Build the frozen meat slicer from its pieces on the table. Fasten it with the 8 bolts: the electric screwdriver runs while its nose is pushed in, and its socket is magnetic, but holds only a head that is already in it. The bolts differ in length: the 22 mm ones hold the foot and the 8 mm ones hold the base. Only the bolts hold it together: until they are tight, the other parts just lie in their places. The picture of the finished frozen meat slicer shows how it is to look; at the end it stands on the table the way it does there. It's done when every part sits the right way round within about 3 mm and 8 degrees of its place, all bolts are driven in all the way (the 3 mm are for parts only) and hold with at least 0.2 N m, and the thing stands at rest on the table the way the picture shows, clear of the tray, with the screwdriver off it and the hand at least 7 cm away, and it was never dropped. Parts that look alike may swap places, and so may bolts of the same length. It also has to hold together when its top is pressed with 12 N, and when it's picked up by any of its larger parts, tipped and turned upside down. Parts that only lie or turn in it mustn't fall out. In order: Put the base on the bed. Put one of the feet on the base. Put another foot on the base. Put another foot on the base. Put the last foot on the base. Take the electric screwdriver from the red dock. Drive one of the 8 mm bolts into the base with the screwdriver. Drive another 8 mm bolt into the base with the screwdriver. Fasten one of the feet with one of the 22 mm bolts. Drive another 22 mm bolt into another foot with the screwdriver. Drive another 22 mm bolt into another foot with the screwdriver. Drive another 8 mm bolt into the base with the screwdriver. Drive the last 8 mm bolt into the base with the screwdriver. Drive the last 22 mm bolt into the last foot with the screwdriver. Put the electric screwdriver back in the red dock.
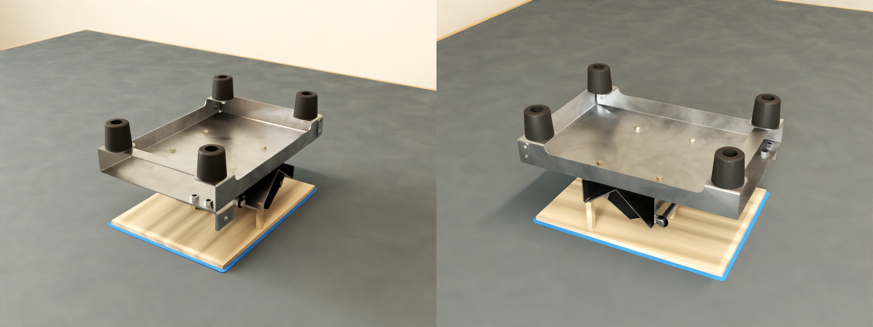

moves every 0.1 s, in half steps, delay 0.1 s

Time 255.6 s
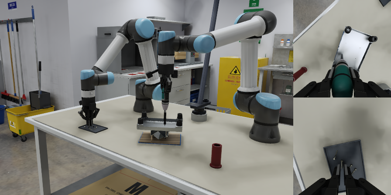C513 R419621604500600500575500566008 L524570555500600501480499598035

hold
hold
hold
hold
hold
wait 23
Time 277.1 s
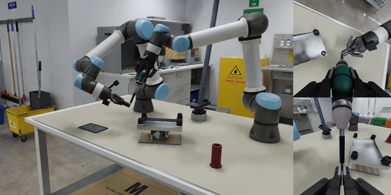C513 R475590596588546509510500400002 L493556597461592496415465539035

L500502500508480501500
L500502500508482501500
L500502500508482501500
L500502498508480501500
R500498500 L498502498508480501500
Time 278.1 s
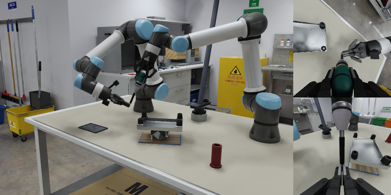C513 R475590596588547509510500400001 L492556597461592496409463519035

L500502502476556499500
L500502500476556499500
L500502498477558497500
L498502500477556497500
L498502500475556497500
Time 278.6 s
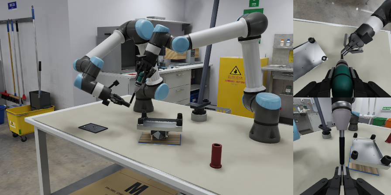C513 R475590596588547509509500400001 L492556597461592497436475573035

L498502500475556497500
L500502500476556499500
L500502500478552499500
L500502500486534500500
L498502500502494500500
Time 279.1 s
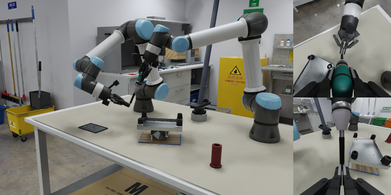C513 R475590596588547508509500400001 L492556597461592497475493597035

L498500500516460502500
L498502500523446503500
L500502500523446503500
L500502500523446503500
L498500500525444503500
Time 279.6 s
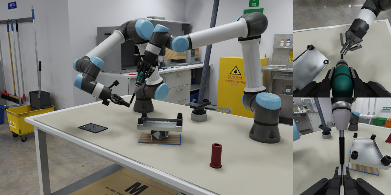C513 R475590596588547509510500400001 L492556597461592496440478577035

L498500500525444503500
L500502500525444503500
R500498500500502500500 L500502500525446503500
L500502500521456503500
L498502500510476503500
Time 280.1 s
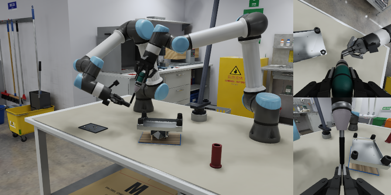C513 R475590596588547508509500400002 L492556597461592496411463527035

hold
hold
L500500500500500500500
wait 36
R502500500500500500514
R502500500500500500503
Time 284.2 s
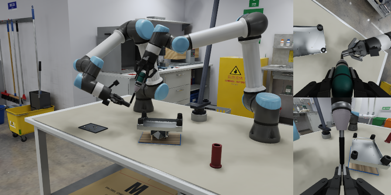C513 R475590596588547508509500400002 L492556597461592496410463524035

hold
hold
hold
L502492500
R498500500 L504486499502500498500
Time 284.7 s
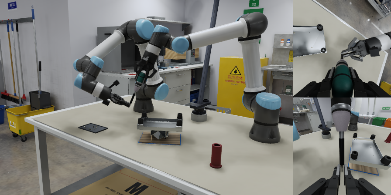C513 R475590596588547508509500400008 L492556597461592496410463524035

R492498499 L507478495501500494500
R486494498 L512474486500500488500
R473488498501502504500 L515474476501500478500
R464488499503506510500 L513482466504500469500
R453492499506512515500 L512496458505500465500
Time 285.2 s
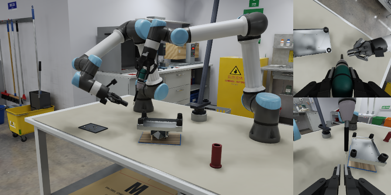C513 R471588595587549507508501400008 L495551594473596497406474524035

R447496499507516521500 L512508458503500467500
R445500500508518527500 L509518464502500471500
R443504500510518529500 L507522475501500478500
R444510502510520529500 L504520485500498486500
R444514504508520531500 L503512493
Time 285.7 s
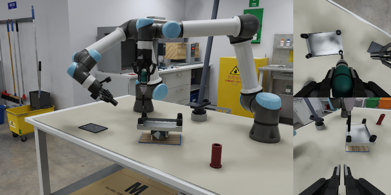C513 R455589595573568498489509401008 L498555584499600500403499523035

R446518504508520531500 L502506498
R448522503510520531500
R452530507510520531500 L500498500
R455534508508520531500
R457538508508520531500
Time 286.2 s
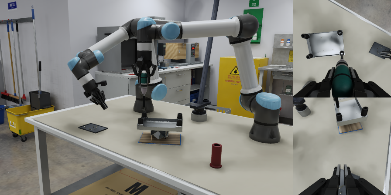C513 R441596597551586493468512406008 L498556584499600500403499523035

R461540508510520531500
R465544507510520531500
R467548509509520533500
R469550508509520533500
R473552506510520531500
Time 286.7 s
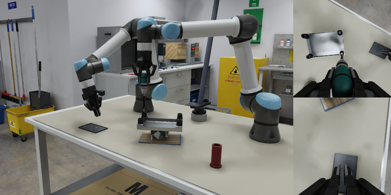C513 R431607599524597495448508415008 L498556584499600500403499523035

R476552503510518531500
R478550503508516529500
R484544504505514523500
R490536503505512518500
R496526503
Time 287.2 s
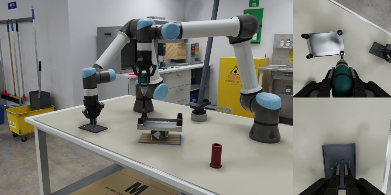C513 R426620600503600500435502424008 L498556584499600500403499523035

R500514500501502506500
R500506500
hold
hold
hold
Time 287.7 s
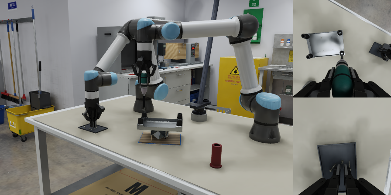C513 R425622600500600500434500425008 L498556584499600500403499523035

hold
hold
hold
hold
hold
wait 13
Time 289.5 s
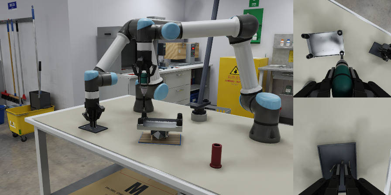C513 R425622600500600500434500425008 L498556584499600500403499523035

hold
hold
hold
hold
hold
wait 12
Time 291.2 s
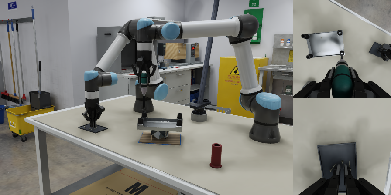C513 R425622600500600500434500425008 L498556584499600500403499523035

hold
hold
hold
hold
hold
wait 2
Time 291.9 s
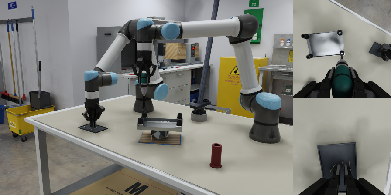C513 R425622600500600500434500425008 L498556584499600500403499523035

hold
hold
hold
hold
hold
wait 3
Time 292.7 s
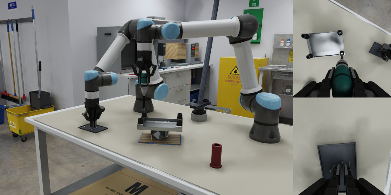C513 R425622600500600500434500425008 L498556584499600500403499523035

hold
hold
hold
hold
hold
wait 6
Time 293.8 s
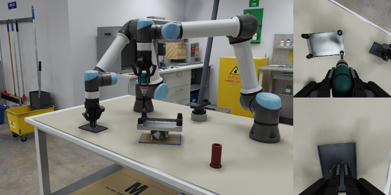C513 R425622600500600500434500425008 L498556584499600500403499523035

hold
hold
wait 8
R500498500 L500500500
R498494502500502500500 L500504502
R493488505500508500500 L500510502
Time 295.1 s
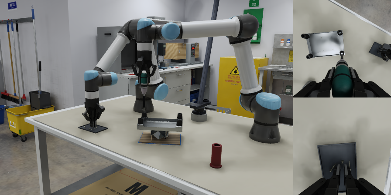C513 R425621600500600500434500425008 L498556584499600500403499523035

R485480508500518500500 L502510502
R475476512500524500500 L502510502
R466480517500530500500 L500506502
R461488522500536500500 L500504502
R459500522500538500500 L500502502
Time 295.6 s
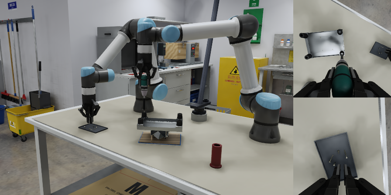C513 R418616604500600500418500443008 L498559585499600500403499523035

R460510520500536500500 L500502500
R472520514500528500500 L500502500
R481522509500520500500 L500502500
R488518504 L500502500
R494512503500504502500 L500502500
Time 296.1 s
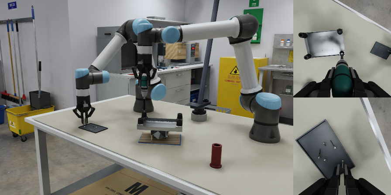C513 R411620607501600500407501464008 L498560585499600500403499523035

hold
hold
hold
hold
hold
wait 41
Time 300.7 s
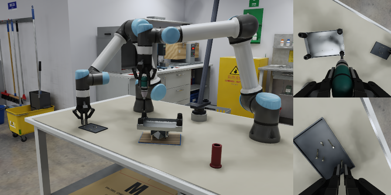C513 R411621608500600500407500464008 L498561585499600500403499523035

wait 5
R502502500 L500502500
R502506500 L500506498
R502510500500502500500 L500508498
R500510500 L500508500
R500508500 L500506500
L500504500
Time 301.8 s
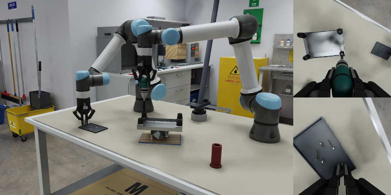C513 R411623608500600500406500465008 L498562585499600500403499523035

R500504500 L500504500
hold
R500504500 L500500500
L502502500
R500502500
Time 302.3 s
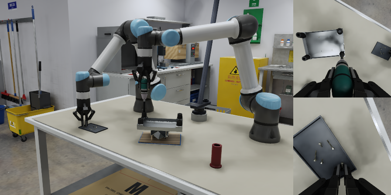C513 R411624608500600500406500465008 L498563585499600500403499523035

R500502500 L500502498
L498502498
hold
L498502502
L499502504500500500500
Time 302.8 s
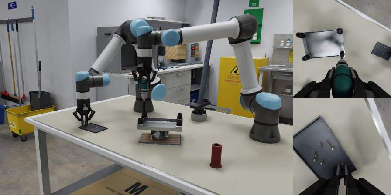C513 R411624608500600500406500465008 L498563584499600500403499523035

L501502504
L502500502
L504500499
L502500498
hold
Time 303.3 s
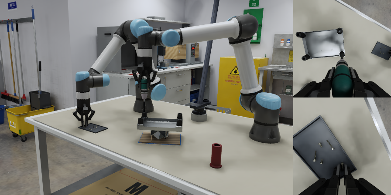C513 R411624608500600500406500465008 L499564585499600500403499523035

L498502498
L498506500
L500512500
L500514500
hold
